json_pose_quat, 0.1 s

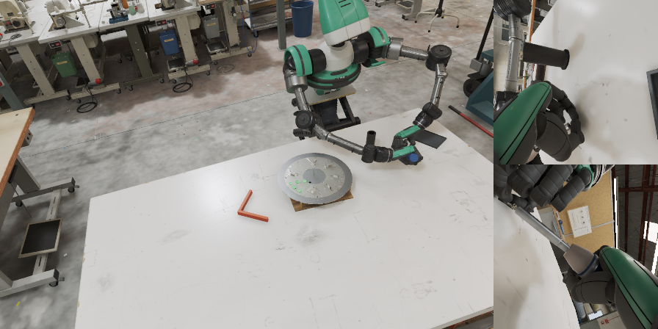R 707 85 48, 61 53 -59, -18 81 55, 0, tips 35 64 102, 20 37 69, 6 36 69, -9 32 64, -22 30 62. L 568 100 0, 47 -24 -85, 46 89 0, 0, tips 18 -40 106, 19 -52 107, 7 -45 63, -10 -43 56, -22 -42 51. Base. Camera 1562 -770 1064, -75 12 -66, 26 96 -13
{"right": {"position": [0.707, 0.085, 0.048], "rotation": [0.334, 0.016, 0.892, 0.305], "gripper": 0.000, "thumb": [0.035, 0.064, 0.102], "index": [0.020, 0.037, 0.069], "middle": [0.006, 0.036, 0.069], "ring": [-0.009, 0.032, 0.064], "little": [-0.022, 0.030, 0.062]}, "left": {"position": [0.568, 0.100, 0.000], "rotation": [0.267, 0.226, 0.934, -0.065], "gripper": 0.000, "thumb": [0.018, -0.040, 0.106], "index": [0.019, -0.052, 0.107], "middle": [0.007, -0.045, 0.063], "ring": [-0.010, -0.043, 0.056], "little": [-0.022, -0.042, 0.051]}, "base": [0.000, 0.000, 0.000]}

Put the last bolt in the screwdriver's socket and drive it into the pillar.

{"right": {"position": [0.705, 0.085, 0.047], "rotation": [0.333, 0.015, 0.893, 0.303], "thumb": [0.034, 0.066, 0.102], "index": [0.021, 0.044, 0.057], "middle": [0.006, 0.043, 0.057], "ring": [-0.010, 0.042, 0.056], "little": [-0.021, 0.039, 0.049]}, "left": {"position": [0.567, 0.100, -0.001], "thumb": [0.018, -0.043, 0.105], "index": [0.020, -0.046, 0.103], "little": [-0.021, -0.042, 0.051]}}
